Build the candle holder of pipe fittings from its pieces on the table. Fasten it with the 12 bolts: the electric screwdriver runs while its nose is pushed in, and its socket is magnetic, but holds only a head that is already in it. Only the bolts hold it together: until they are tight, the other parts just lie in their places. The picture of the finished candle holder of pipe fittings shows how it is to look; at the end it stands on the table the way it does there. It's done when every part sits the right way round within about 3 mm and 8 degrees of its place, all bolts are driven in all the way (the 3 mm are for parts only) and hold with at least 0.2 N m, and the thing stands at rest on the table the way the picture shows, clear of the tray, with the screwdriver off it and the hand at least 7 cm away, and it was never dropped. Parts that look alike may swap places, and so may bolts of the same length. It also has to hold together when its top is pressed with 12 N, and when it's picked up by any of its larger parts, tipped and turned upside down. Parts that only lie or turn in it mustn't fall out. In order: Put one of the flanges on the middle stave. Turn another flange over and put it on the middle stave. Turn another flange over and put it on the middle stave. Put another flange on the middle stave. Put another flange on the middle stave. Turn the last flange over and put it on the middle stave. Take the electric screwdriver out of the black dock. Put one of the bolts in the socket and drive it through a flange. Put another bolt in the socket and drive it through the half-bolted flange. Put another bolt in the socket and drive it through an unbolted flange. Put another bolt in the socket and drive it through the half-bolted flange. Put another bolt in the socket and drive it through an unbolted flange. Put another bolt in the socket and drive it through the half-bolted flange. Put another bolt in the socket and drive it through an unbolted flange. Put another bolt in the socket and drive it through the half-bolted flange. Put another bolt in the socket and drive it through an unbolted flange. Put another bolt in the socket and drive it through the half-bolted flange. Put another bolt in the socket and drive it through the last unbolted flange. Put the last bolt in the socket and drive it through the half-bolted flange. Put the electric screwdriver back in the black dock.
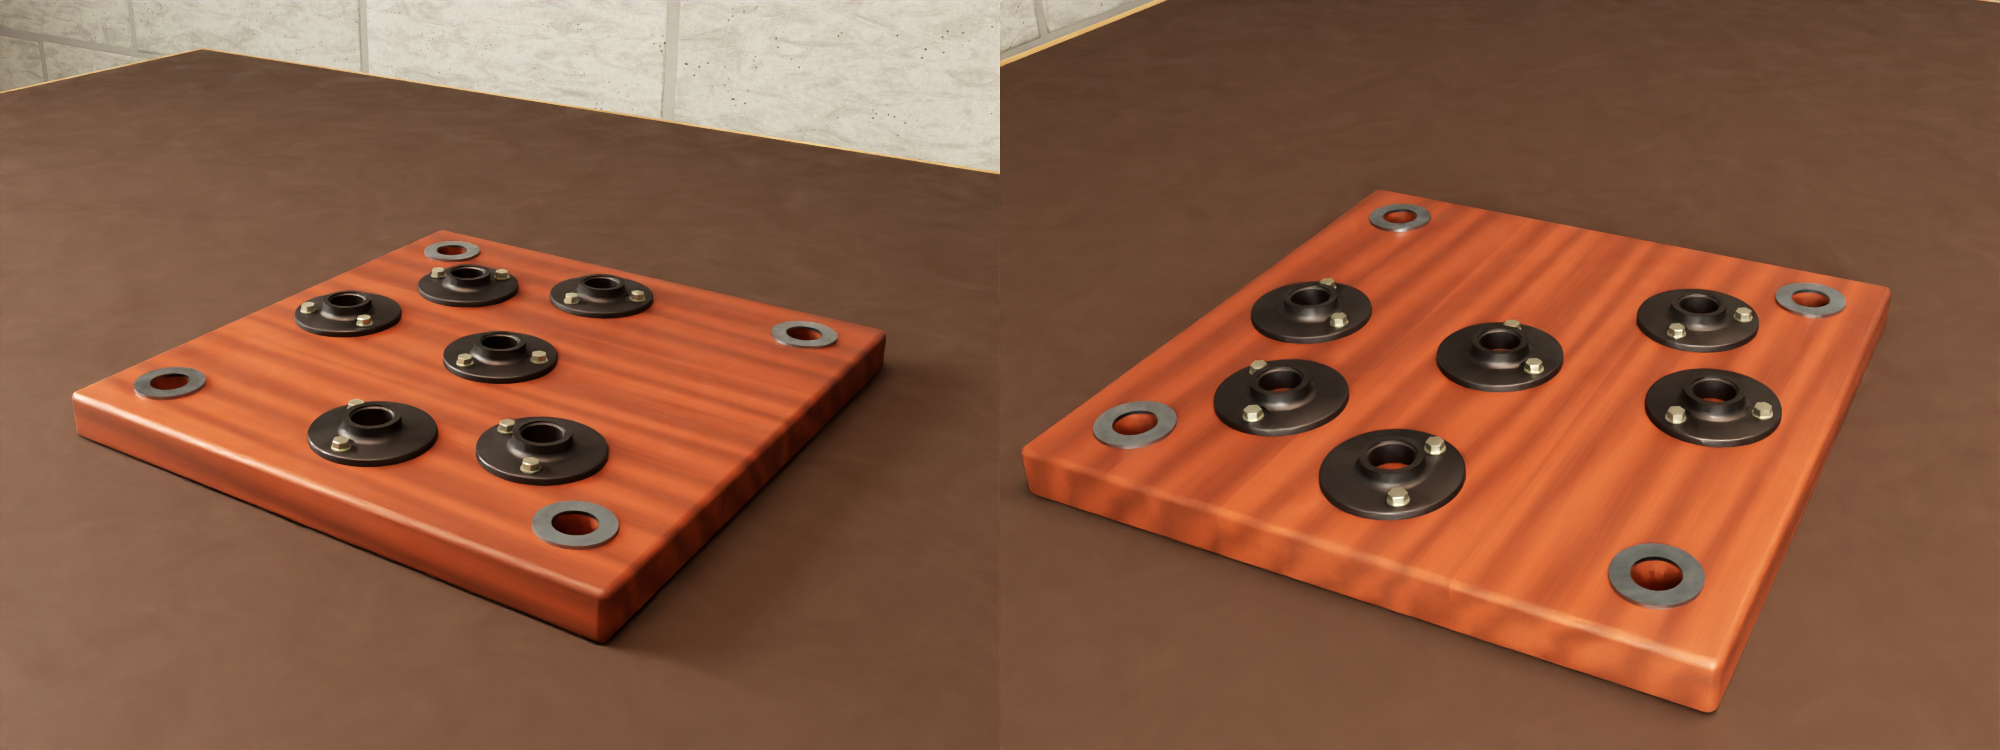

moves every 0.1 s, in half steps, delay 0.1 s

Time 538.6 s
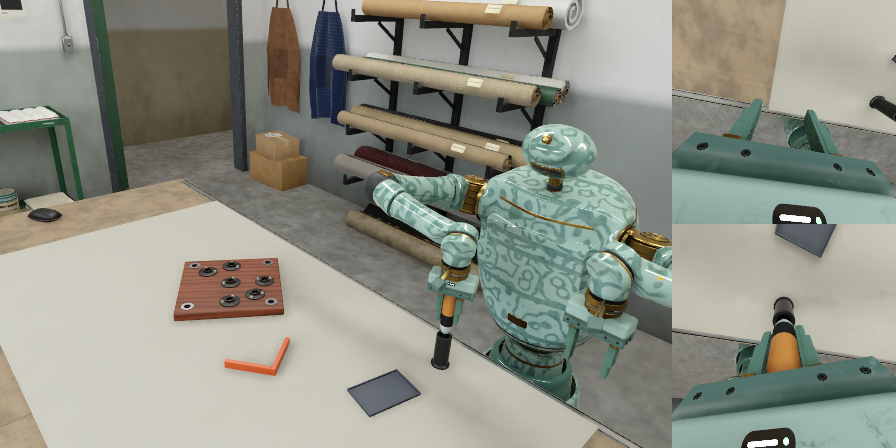C525 R574683511499600500410499543031e535618568 L627661445498600500439499579059e695625429

R500500500
R498504501
R498508501
R501506502
R501504502
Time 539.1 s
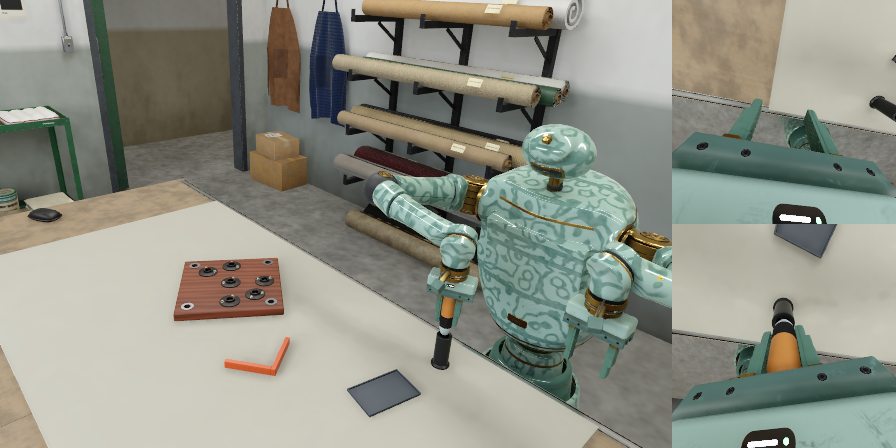C525 R573685511499600500410499543031e534619568 L627661445498600500439499579059e695625429

R500506500
R502508499
R502508499
R502508499
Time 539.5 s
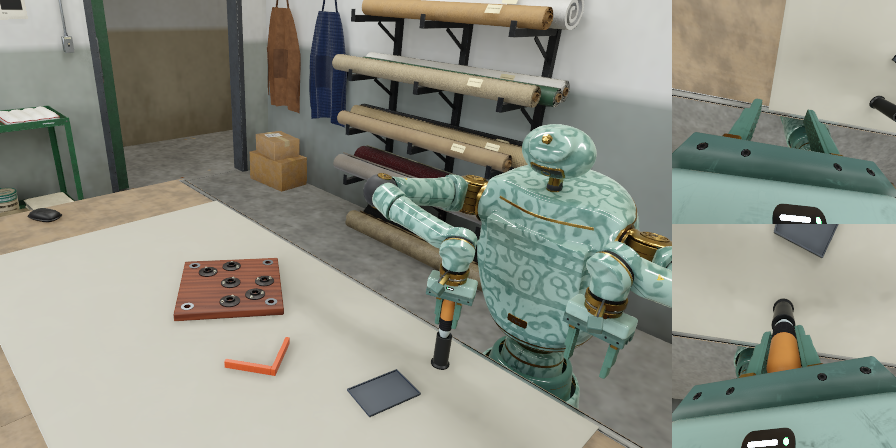C525 R573687511498600500410499543031e534621568 L627661445498600499439499579059e695625429

R501506502
R500506500
R500496500
hold
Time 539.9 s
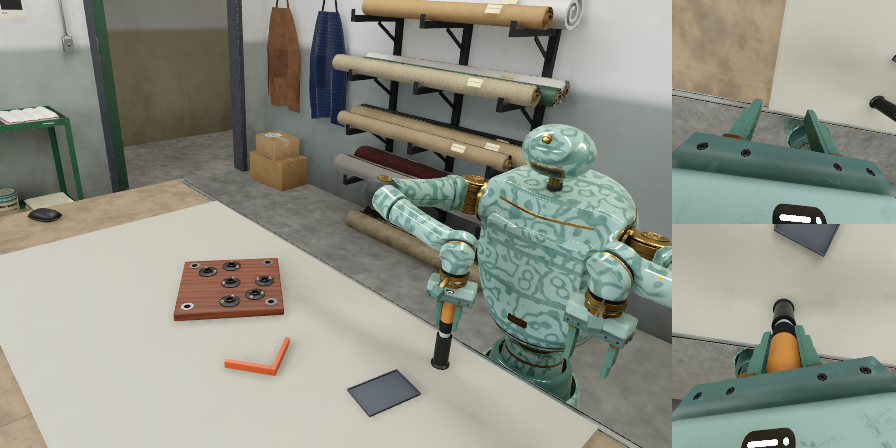C525 R574688511499600501410498543031e534622568 L627661445498600499439499579059e695625429

hold
hold
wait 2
R500498500500500500531
hold
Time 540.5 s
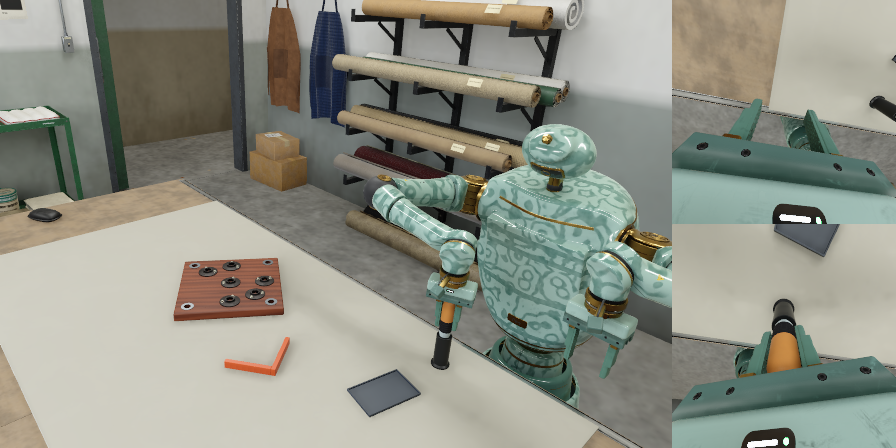C525 R574688511499600501410499543031e534621568 L627661445498600499439499579059e695625429

hold
hold
hold
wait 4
R501486502
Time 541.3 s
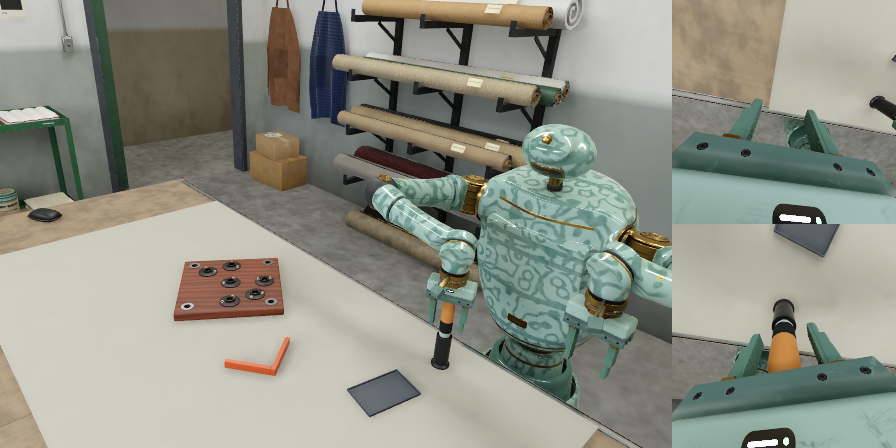C525 R573687511499600501410499543062e534621568 L627661445498600500439499579059e695625429

R504470502
R505446504
R503424505
R502416503
